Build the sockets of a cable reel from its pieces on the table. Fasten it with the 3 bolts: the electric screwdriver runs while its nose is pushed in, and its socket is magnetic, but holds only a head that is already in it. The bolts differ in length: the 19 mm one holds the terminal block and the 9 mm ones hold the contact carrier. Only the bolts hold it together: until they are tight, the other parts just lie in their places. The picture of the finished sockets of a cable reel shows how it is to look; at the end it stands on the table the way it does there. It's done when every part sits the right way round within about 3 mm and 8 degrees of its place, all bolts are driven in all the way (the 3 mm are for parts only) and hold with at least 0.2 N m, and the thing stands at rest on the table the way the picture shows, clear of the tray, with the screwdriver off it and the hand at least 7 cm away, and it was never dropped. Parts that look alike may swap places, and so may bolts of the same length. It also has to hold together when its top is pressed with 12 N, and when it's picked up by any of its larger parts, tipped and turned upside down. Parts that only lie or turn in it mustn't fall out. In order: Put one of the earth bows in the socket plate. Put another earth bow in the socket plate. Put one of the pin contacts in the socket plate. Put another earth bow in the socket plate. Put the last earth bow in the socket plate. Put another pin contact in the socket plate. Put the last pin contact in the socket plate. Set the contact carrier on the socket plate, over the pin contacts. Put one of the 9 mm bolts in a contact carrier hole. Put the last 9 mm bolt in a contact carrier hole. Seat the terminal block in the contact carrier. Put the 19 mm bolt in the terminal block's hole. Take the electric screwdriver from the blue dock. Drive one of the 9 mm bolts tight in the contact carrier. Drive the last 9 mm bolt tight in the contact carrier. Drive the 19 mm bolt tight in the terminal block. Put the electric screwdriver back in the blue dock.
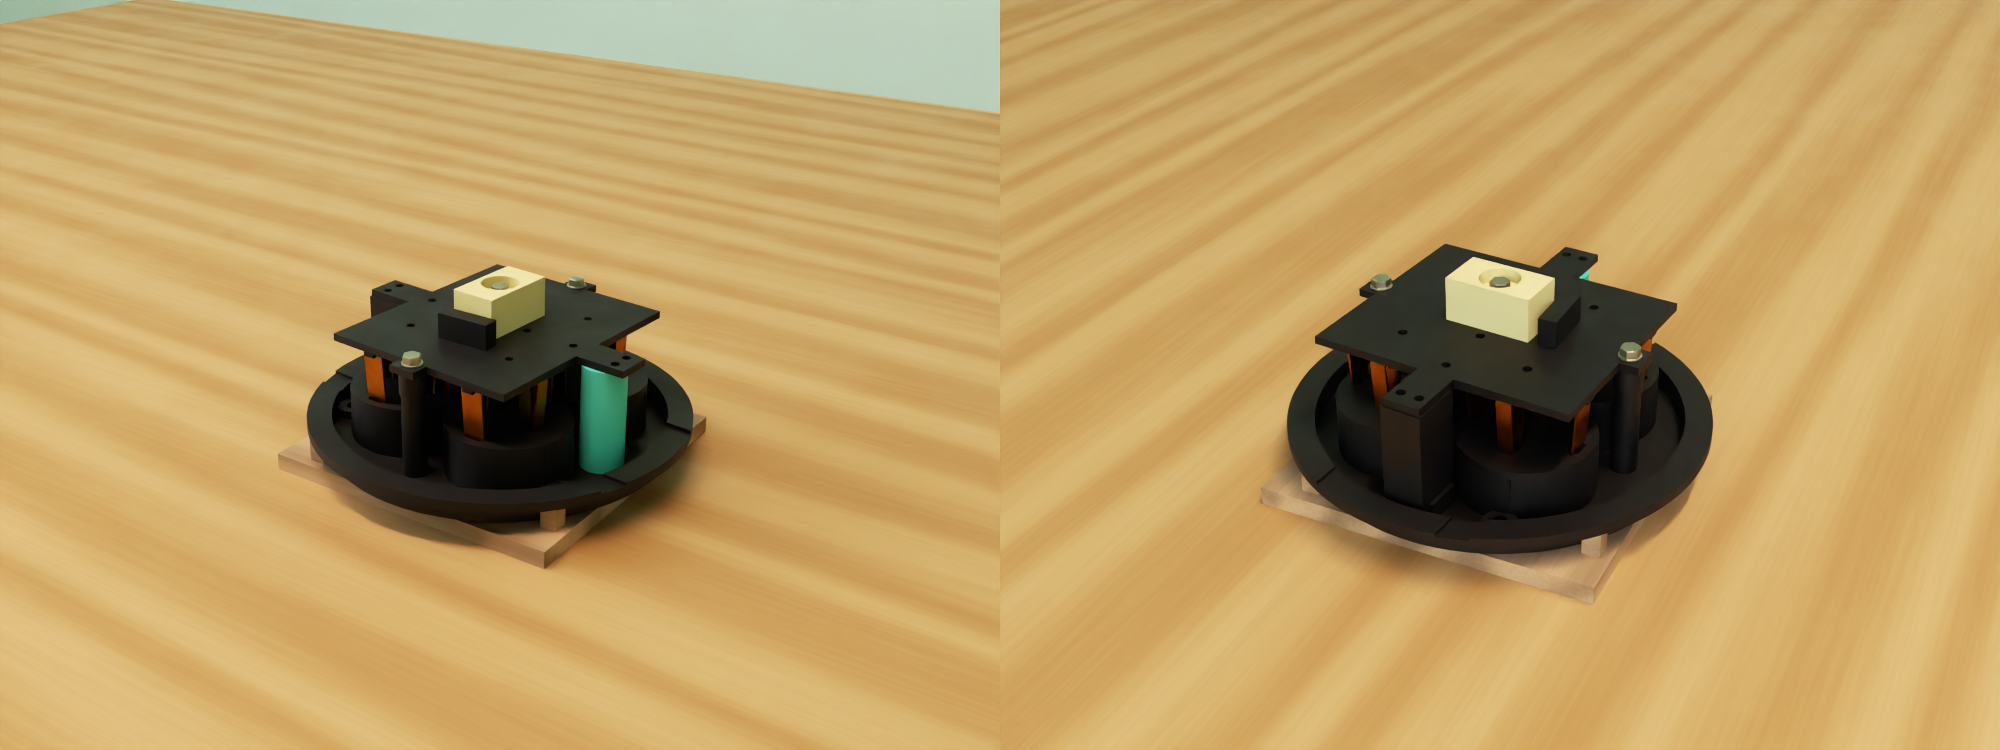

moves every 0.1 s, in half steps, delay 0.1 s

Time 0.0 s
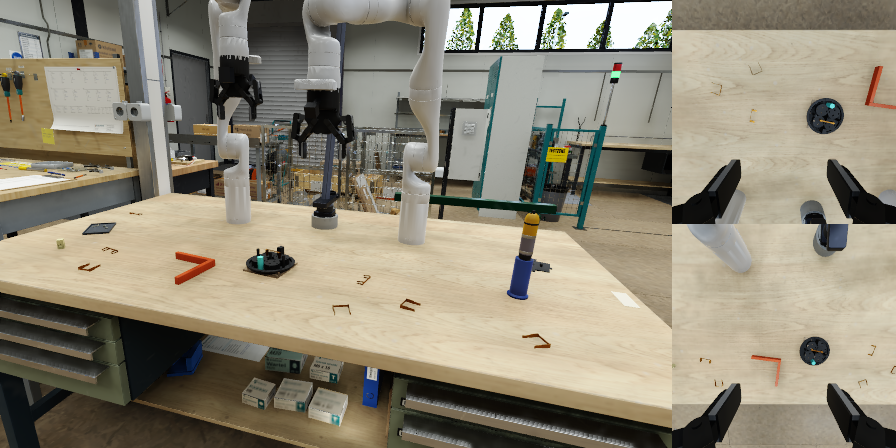C517 R434507511500600500596500473085e410427585 L494527467500600500404500527085e557433512

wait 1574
R498502500500502500465
R494504499500506500500
R489510495500512500500
R481514492500518500500
R474520490500524500500
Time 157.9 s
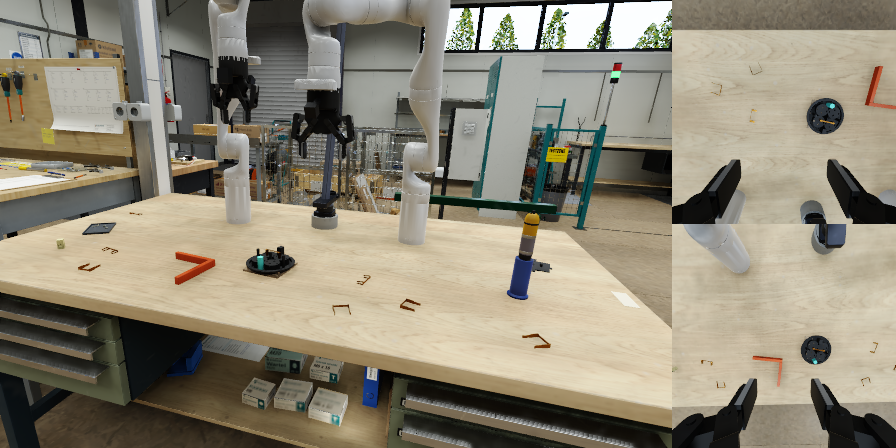C517 R433508510500600500595500469049e410427585 L494527467500600500404500527085e557433512

R468526488500530500500
R464530485500534500500
R463530483500538500500
R461530485500538500500
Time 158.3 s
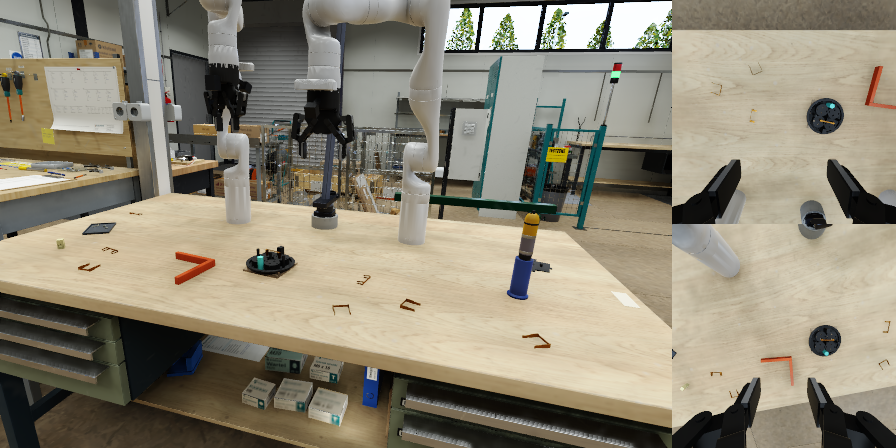C517 R426513508500600500587500450050e410427584 L494527467500600500404500527085e557433512

R461530485500538500500
R461532485500538500500
R461530483498538500500
R461530485498536500500
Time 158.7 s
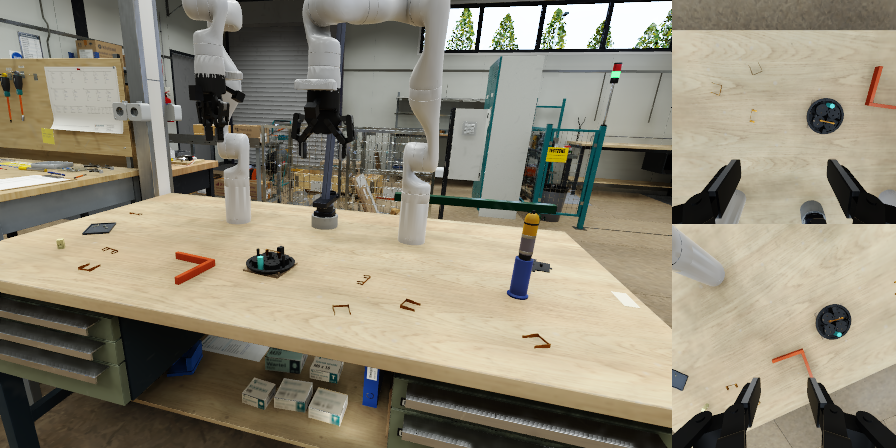C517 R418520504500600501569501428050e410427581 L494527467500600500404500527085e557433512

R462530485500536500500
R462532485500538502500
R461530483500538502500
R461528485500538500500
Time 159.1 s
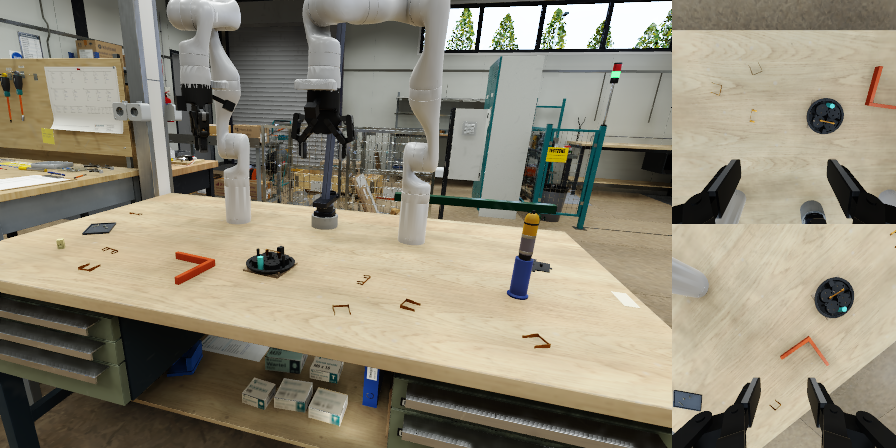C517 R410526501500600501547500412050e409427577 L494527467500600500404500527085e557433512

R459528484500538500500
R461528485498538500500
R462528485498536500500
R462530487500536500500
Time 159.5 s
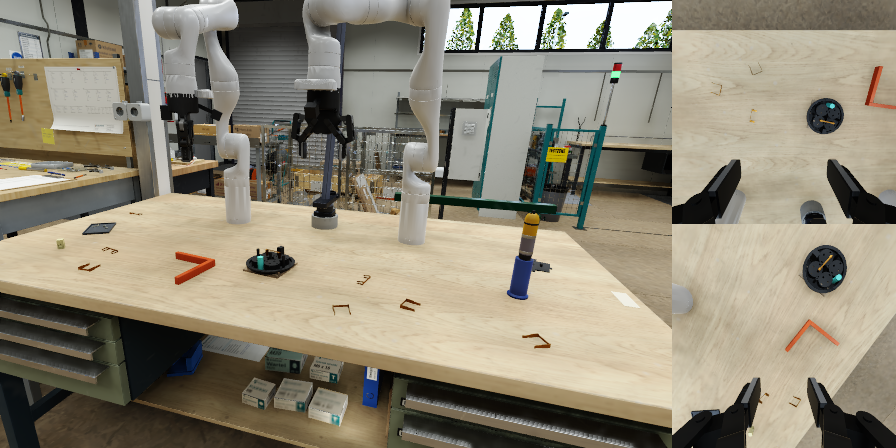C517 R402532498500600500521500402050e408428572 L494527467500600500404500527085e557433512

R462532487500538502500
R461534485500538502500
R462534485500536500500
R461532485498538500500
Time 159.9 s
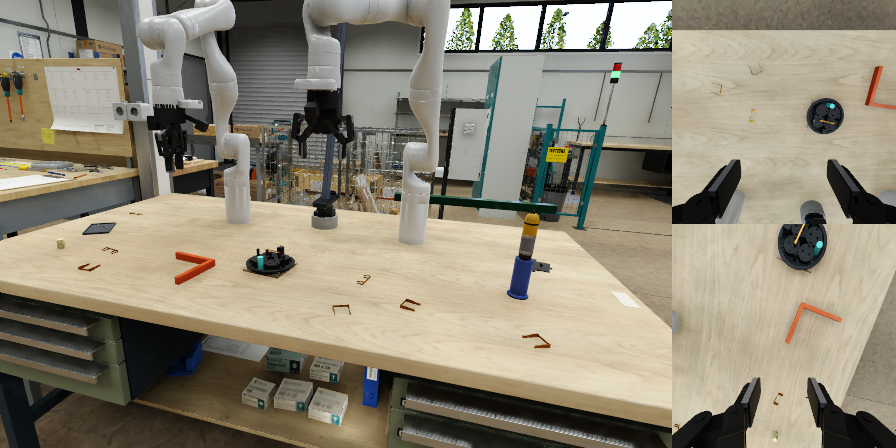C517 R394539495500600501494501400050e406429566 L494527467500600500404500527085e557433512

R461530485498538500500
R460530486500538500500
R462528485500536500500
R464528485500536502500
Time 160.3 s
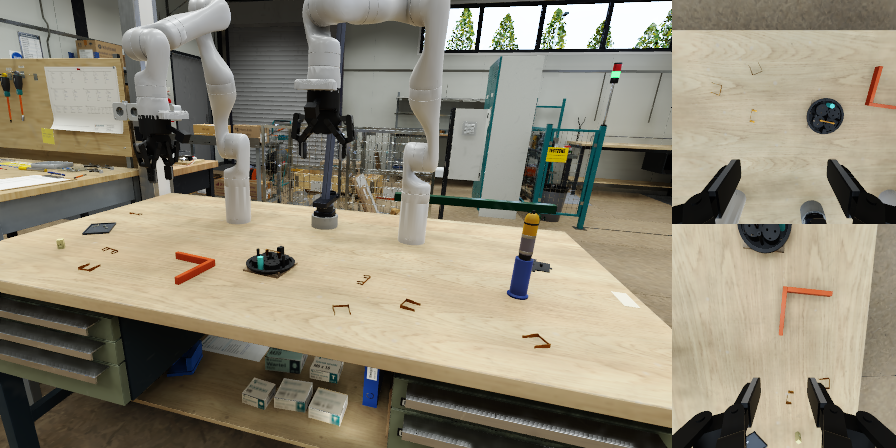C517 R386546492500600501466501406050e404431559 L494527467500600500404500527085e557433512

R462530485500538502500
R462532485498538500500
R461530485498538500500
R461528485500538500500
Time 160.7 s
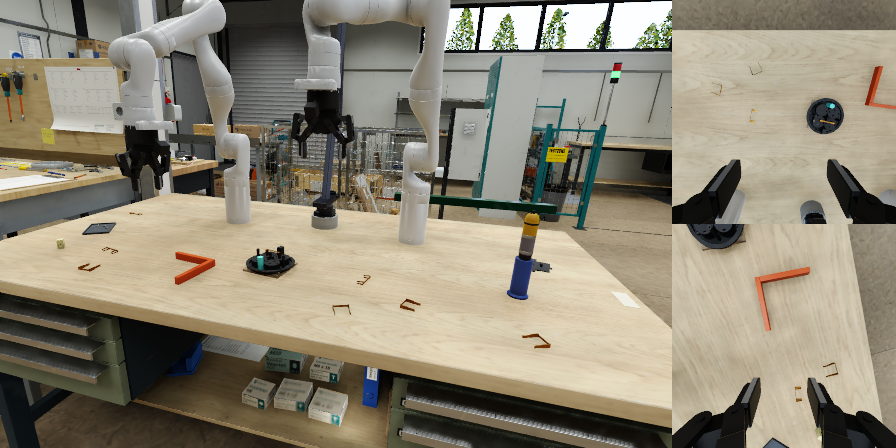C517 R378552489500600501442501418050e402434552 L494527467500600500404500527085e557433512

R464530485500536500500
R462530485500536500500
R464532485500538502500
R462532485500538502500
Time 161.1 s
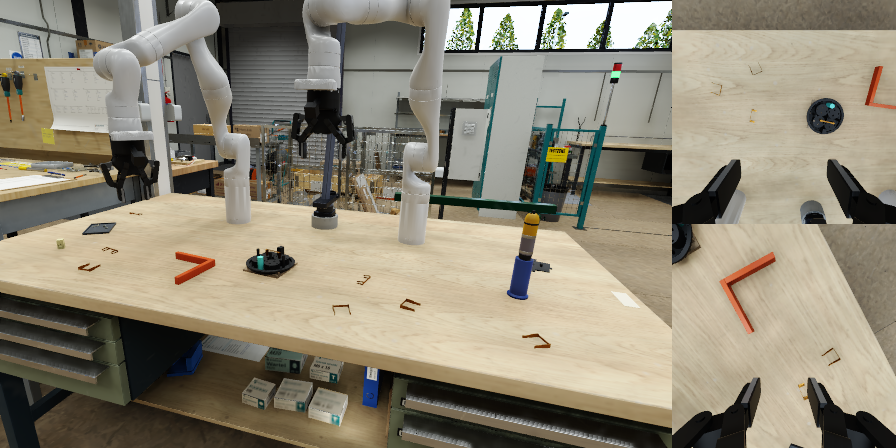C517 R370558485501600501422501437050e399437545 L494527467500600500404500527085e557433512

R464532485498536500500e494520464
R459530484498538500500
R461530485500538500500
R459530484500538500500
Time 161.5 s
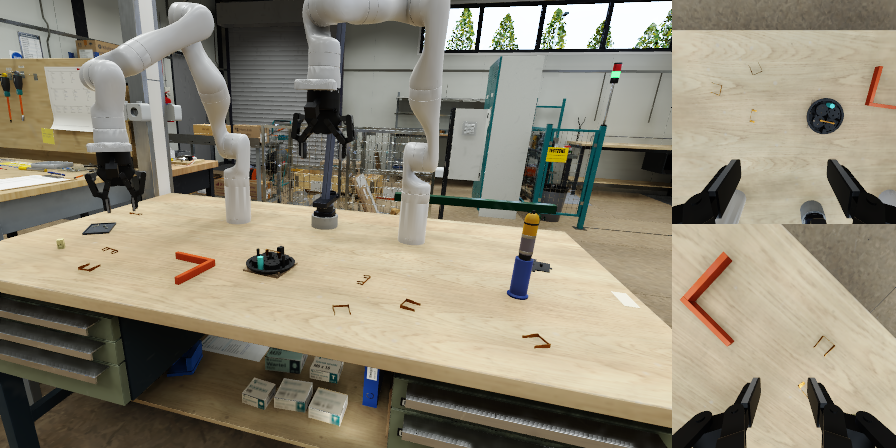C517 R362565482501600500408501461050e397442537 L494527467500600500404500527085e557433512

R459532484500538500500
R461532485500536502500
R465532483500536502500
R462532485498538501500
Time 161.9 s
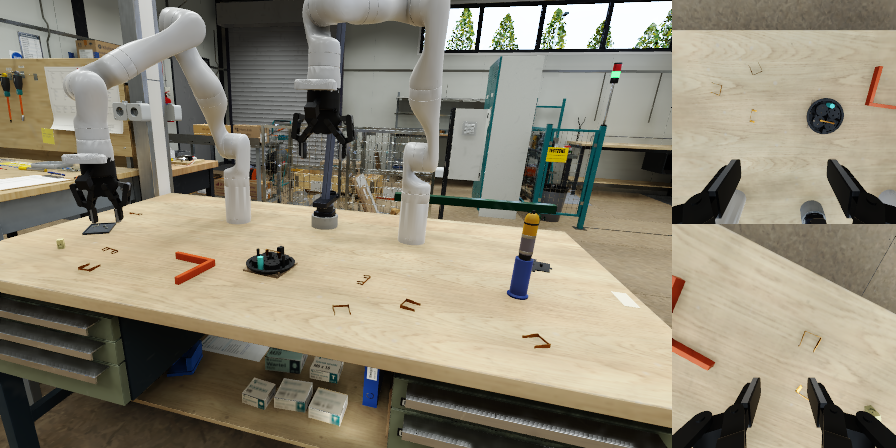C517 R354571479501600501401501487050e394448529 L494527467500600500404500527085e557433512

R462534485498538500500
R464542487500534500500
R470552489500528500500
R480558491500520500500
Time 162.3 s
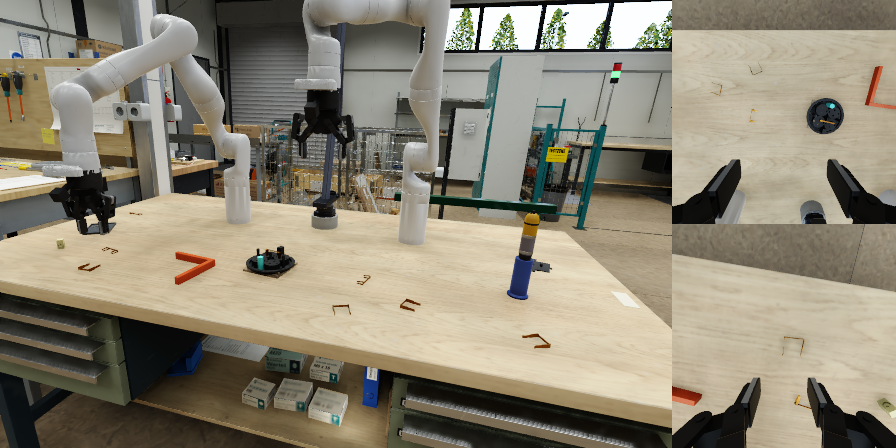C517 R346579476500600500401500514050e390454522 L494527467500600500404500527085e557433512

R489554495
R495540497
R500528500
R500514500
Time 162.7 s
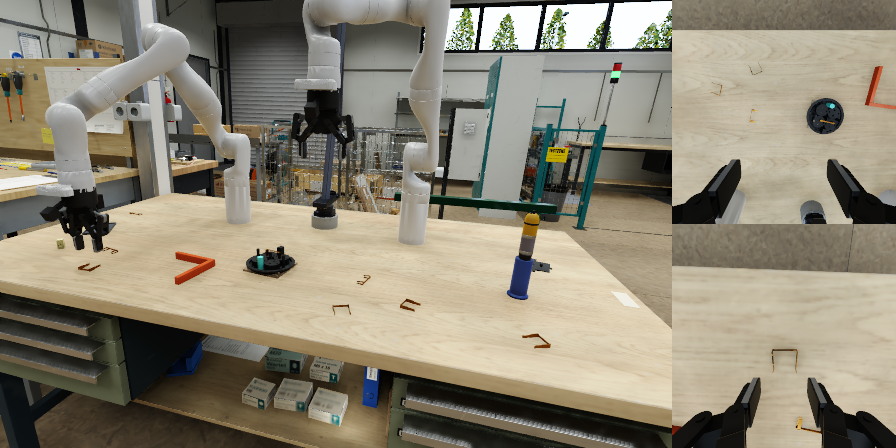C517 R343590474501600501403500523050e386461517 L494527467500600500404500527085e557433512

R502506500
hold
hold
hold
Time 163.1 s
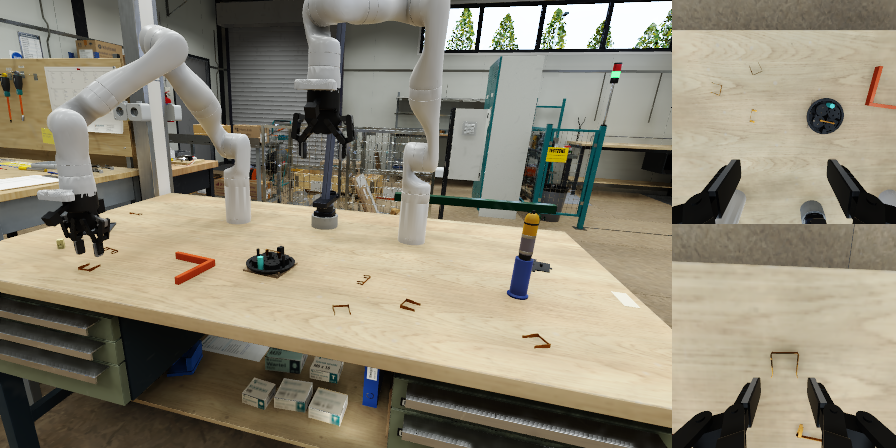C517 R343592474500600500403500523050e386461516 L494527467500600500404500527085e557433512

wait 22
R498508500500502500500
R498518500
R498530501
R498534501
